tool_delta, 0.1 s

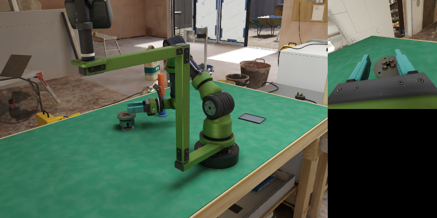R -172 494 1283, -99 4 -12, -12 7 99, 62. Camera 596, -1 37 93, 100 3 0

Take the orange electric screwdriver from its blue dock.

R504500499
